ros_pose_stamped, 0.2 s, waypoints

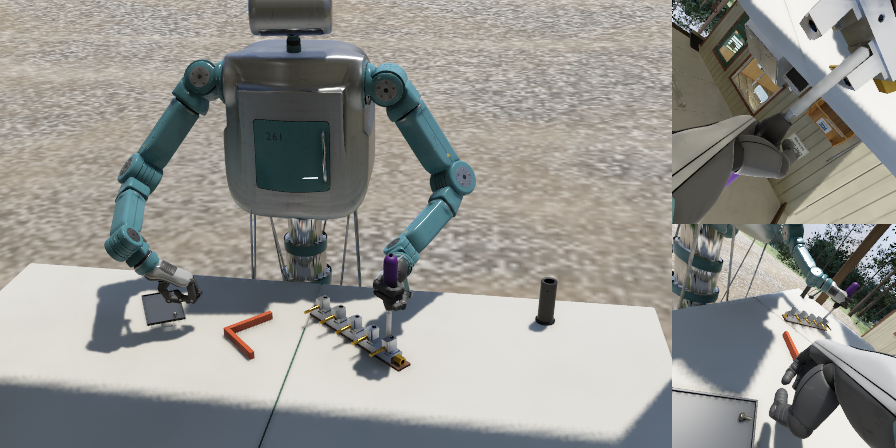R 410 -227 811, -13 5 -99, -2 100 5, 1, tips 17 35 106, 18 59 108, 6 43 74. L 528 332 935, 81 59 1, -59 80 -13, 0, tips 35 -64 103, 20 -37 68, 6 -37 67. Base. Camera 2022 437 1841, -89 -15 -43, -16 99 -2
right_pose: {position: {x: 0.4100, y: -0.2269, z: 0.8114}, orientation: {x: 0.010, y: -0.997, z: -0.024, w: 0.066}}
right_gripper: {position: 0.0014}
right_thumb: {thumb_x: 0.0175, thumb_y: 0.0347, thumb_z: 0.1060}
right_index: {index_x: 0.0182, index_y: 0.0592, index_z: 0.1077}
right_middle: {middle_x: 0.0058, middle_y: 0.0430, middle_z: 0.0743}
left_pose: {position: {x: 0.5283, y: 0.3324, z: 0.9346}, orientation: {x: -0.260, y: 0.653, z: 0.178, w: 0.688}}
left_gripper: {position: 0.0000}
left_thumb: {thumb_x: 0.0352, thumb_y: -0.0636, thumb_z: 0.1031}
left_index: {index_x: 0.0198, index_y: -0.0370, index_z: 0.0683}
left_middle: {middle_x: 0.0057, middle_y: -0.0372, middle_z: 0.0671}
base: {forward: 0.0000, left: 0.0000, turn_left: 0.000}

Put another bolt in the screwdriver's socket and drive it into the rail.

right_pose: {position: {x: 0.4048, y: -0.2480, z: 0.8073}, orientation: {x: 0.125, y: -0.991, z: -0.033, w: 0.029}}
right_gripper: {position: 0.0016}
right_thumb: {thumb_x: 0.0171, thumb_y: 0.0352, thumb_z: 0.1060}
right_index: {index_x: 0.0179, index_y: 0.0592, index_z: 0.1077}
right_middle: {middle_x: 0.0057, middle_y: 0.0431, middle_z: 0.0745}
left_pose: {position: {x: 0.5274, y: 0.3319, z: 0.9302}, orientation: {x: -0.257, y: 0.650, z: 0.181, w: 0.692}}
left_thumb: {thumb_x: 0.0344, thumb_y: -0.0656, thumb_z: 0.1020}
left_index: {index_x: 0.0213, index_y: -0.0453, index_z: 0.0578}
left_middle: {middle_x: 0.0063, middle_y: -0.0471, middle_z: 0.0578}
